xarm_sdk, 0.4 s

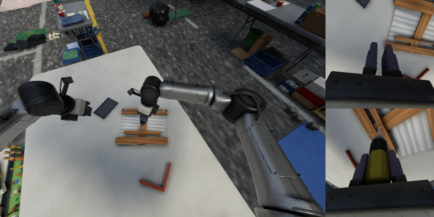R 441 83 188, -25 24 -94, 88 -36 -33, 32. L 432 330 261, 26 0 -97, 0 -100 0, 13. Base. Head 0 62. Camera 224 0 679, 47 0 -88, 0 -100 0
right.set_servo_cartesian([440.9, 83.1, 187.9, -160.8, -6.7, 65.5])
right.set_gripper_position(291)
left.set_servo_cartesian([432.0, 329.7, 261.0, -179.8, -15.0, -0.2])
left.set_gripper_position(115)
base.move(0.0, 0.0, 0.0)
head.move(0.0, 62.0)

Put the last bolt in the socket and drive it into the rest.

right.set_servo_cartesian([440.8, 82.1, 192.5, -160.8, -6.7, 65.5])
right.set_gripper_position(1)
left.set_servo_cartesian([432.1, 329.8, 260.8, -179.8, -15.0, -0.2])
base.move(0.1, -0.2, 0.0)
head.move(-0.2, 62.0)
